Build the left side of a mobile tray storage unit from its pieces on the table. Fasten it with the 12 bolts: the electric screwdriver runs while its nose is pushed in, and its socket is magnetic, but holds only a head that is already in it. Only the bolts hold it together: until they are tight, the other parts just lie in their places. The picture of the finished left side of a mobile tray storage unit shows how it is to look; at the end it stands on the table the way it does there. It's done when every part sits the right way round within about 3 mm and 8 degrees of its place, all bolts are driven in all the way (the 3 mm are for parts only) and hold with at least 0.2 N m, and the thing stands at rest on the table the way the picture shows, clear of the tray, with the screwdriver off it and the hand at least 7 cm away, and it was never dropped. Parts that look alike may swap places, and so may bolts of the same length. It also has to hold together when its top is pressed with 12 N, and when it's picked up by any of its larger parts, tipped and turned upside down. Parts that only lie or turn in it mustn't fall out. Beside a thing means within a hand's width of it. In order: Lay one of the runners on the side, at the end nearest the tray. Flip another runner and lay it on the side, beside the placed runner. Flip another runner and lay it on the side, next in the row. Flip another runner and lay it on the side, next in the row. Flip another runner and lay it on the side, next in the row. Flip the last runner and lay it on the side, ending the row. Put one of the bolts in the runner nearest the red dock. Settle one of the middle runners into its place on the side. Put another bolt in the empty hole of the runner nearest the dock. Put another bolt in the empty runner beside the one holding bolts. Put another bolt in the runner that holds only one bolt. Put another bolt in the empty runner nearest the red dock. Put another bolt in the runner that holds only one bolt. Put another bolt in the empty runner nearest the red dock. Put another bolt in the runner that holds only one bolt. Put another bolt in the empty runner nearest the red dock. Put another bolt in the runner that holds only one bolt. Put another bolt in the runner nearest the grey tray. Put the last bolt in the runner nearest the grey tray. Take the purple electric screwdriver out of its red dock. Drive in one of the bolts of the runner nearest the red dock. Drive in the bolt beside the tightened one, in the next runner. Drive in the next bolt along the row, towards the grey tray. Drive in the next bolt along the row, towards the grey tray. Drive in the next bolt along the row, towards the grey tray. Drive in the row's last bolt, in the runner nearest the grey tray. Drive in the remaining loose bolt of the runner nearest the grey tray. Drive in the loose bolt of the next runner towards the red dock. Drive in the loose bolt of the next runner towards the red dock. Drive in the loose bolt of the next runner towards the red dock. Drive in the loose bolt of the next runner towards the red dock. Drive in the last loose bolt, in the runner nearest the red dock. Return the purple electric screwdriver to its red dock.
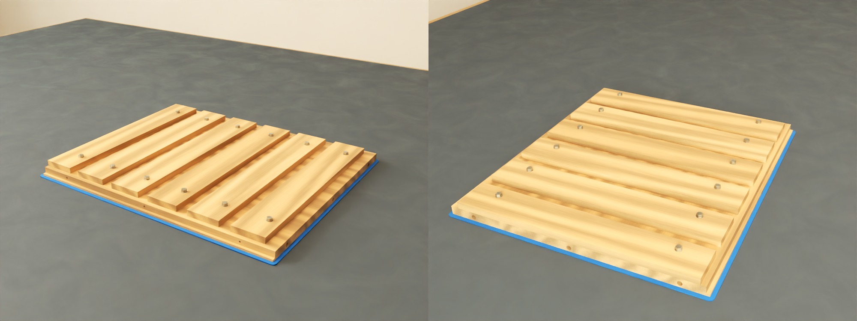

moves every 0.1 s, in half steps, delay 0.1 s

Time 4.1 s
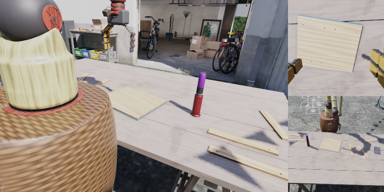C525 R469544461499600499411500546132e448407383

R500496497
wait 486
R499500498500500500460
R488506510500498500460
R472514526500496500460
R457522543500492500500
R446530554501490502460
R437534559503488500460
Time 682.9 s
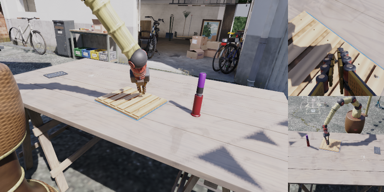C525 R499598471508576565599486504006e423468414

hold
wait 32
R506496498
R520496499
R533496499
R541498500
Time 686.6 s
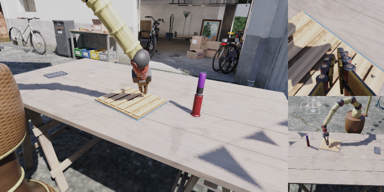C525 R502598471507576565599487504006e424469414

R545498502
R544498500500502497500
R536500499
R523502499
R510504500
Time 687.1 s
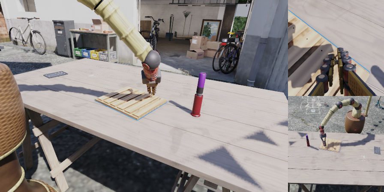C525 R513599471508576565599487504006e429477414

R502504499
R496502498
R496498498500500500500
hold
R497496500
hold
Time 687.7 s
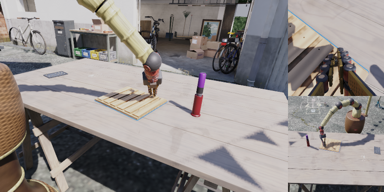C525 R514600471508575565599486504006e429479414

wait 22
R497496500
R498498501
R498500504
R497500503
R497500500
hold
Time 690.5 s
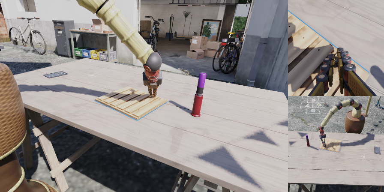C525 R514601472508576565599487504006e430480414

R499498498
R496498498
R496500498
R497500500
R497502500
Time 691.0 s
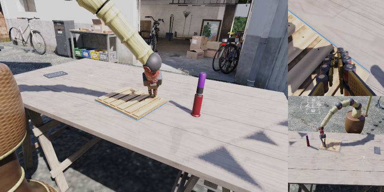C525 R514602472508575565599486504006e430480414

R497504500
R497496500
hold
hold
hold
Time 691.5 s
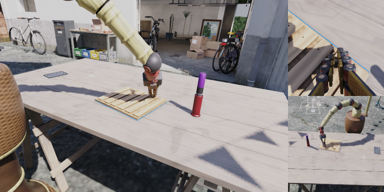C525 R514602472508575565599486504006e430480414

hold
hold
hold
hold
hold
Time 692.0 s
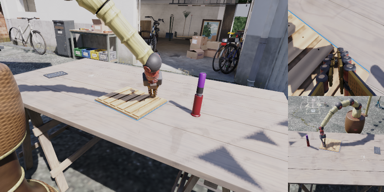C525 R514602472508575565599486504006e430480414

hold
hold
hold
hold
hold
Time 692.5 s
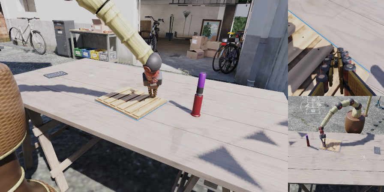C525 R514602472508575565599486504006e430480414

hold
hold
hold
hold
hold
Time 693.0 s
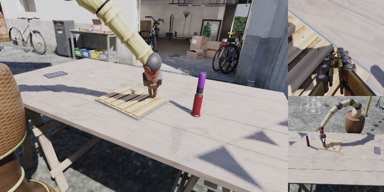C525 R514602472508575565599486504006e430480414

hold
hold
hold
hold
hold
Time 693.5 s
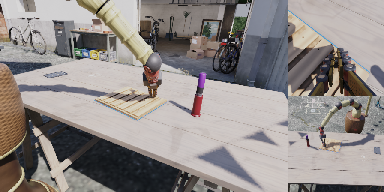C525 R514602472508575565599486504006e430480414

hold
hold
hold
R499492498
R497492497
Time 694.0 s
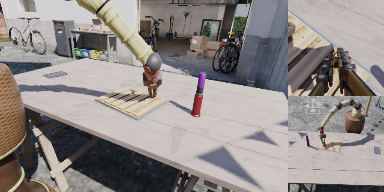C525 R514602472508575565599486504006e430480414

R496492498
R494496499
R496496498
R496498498
R497498500
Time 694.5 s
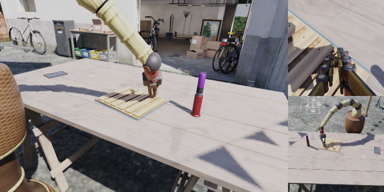C525 R514601472508576565599486504006e430480414

R497498500
R497498500
R497500500
hold
R497500500
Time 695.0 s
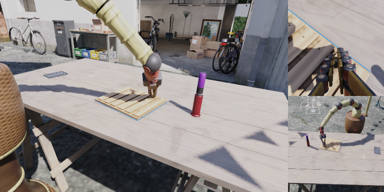C525 R514602472508576565599486504006e430480414

hold
R494498499
hold
hold
hold
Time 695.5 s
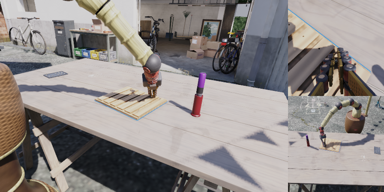C525 R514603472508576565599486504006e430481414

hold
hold
hold
hold
hold
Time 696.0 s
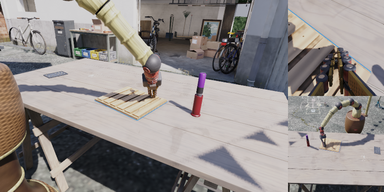C525 R514603472508575565599486504006e430481414

hold
hold
hold
hold
hold
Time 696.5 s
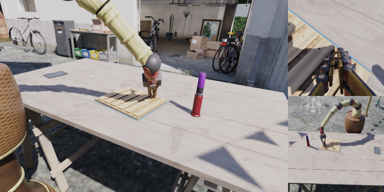C525 R514603472508575565599486504006e430481414

hold
hold
hold
hold
hold
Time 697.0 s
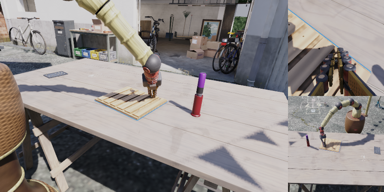C525 R514603472508575565599486504006e430481414

hold
hold
hold
hold
hold
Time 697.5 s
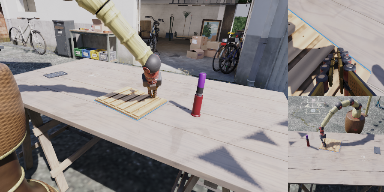C525 R514603472508575565599486504006e430481414

hold
R497498500500500500515
R497498500500500500504
hold
hold
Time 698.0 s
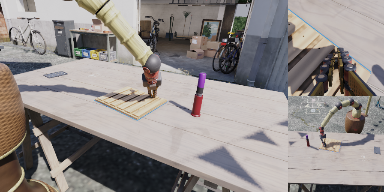C525 R514603472508575565599486504010e430481414

hold
hold
hold
hold
hold
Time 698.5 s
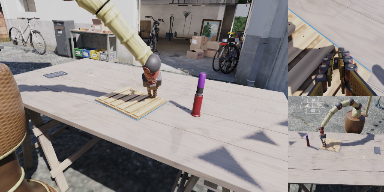C525 R514603472508575565599486504010e430481414

hold
hold
hold
hold
hold
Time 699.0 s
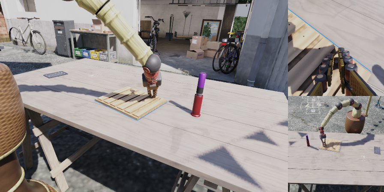C525 R514603472508575565599486504010e430481414

hold
hold
hold
hold
hold
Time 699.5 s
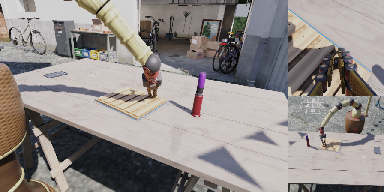C525 R514603472508575565599486504010e430481414

hold
hold
hold
hold
hold
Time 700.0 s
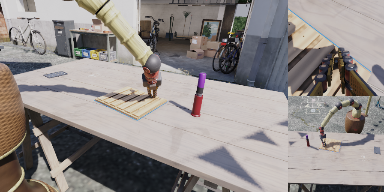C525 R514603472508575565599486504010e430481414

hold
hold
hold
hold
hold
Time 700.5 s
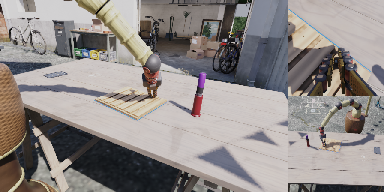C525 R514603472508575565599486504010e430481414

hold
hold
hold
hold
hold
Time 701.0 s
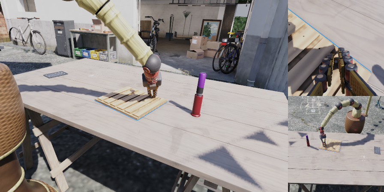C525 R514603472508575565599486504010e430481414

hold
hold
hold
hold
hold
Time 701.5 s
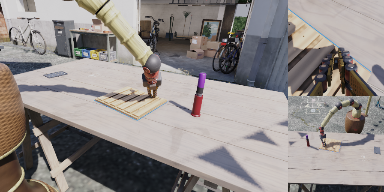C525 R514603472508575565599486504010e430481414

hold
hold
hold
hold
hold
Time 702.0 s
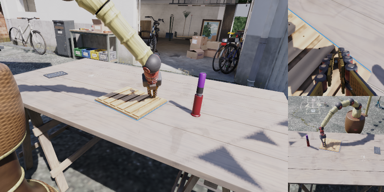C525 R514603472508575565599486504010e430481414

hold
hold
hold
hold
hold
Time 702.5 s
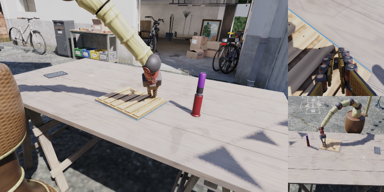C525 R514603472508575565599486504010e430481414

hold
hold
hold
hold
hold
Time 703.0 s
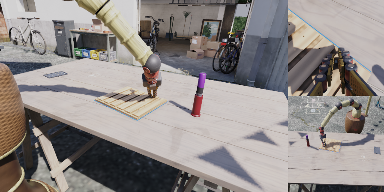C525 R514603472508575565599486504010e430481414

hold
hold
hold
hold
hold
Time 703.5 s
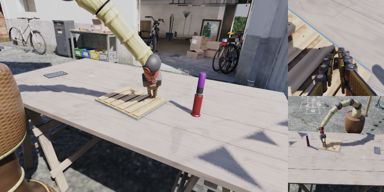C525 R514603472508575565599486504010e430481414

hold
hold
hold
hold
hold
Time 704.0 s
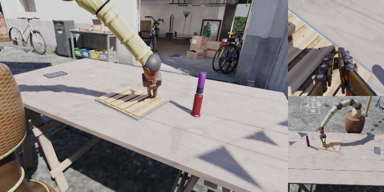C525 R514603472508575565599486504010e430481414

hold
R497496500
R496484501
R489472506
R474458519500498500500
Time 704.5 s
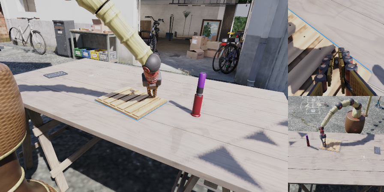C525 R513602472508576565599486504010e430480414

R450454531500496500500
R432460540497482500500
R419474546494466499500
R411490547492450499500
R407498548490440500500
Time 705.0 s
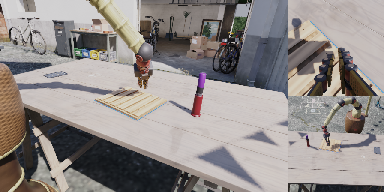C525 R497594482498577563597486520010e424469419

R411498549489434499500
R415496551490434498500
R417494553492434496500
R417496553492432496500
R415496554492434494500
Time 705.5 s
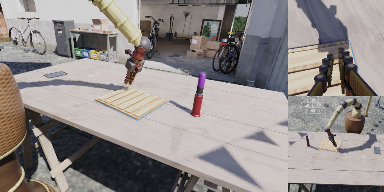C525 R475594495467583545569488572010e421469433

R415496554494434492500
R410496551494434492500
R407496550494436492500
R407494548496438493500
R407494545498438491500
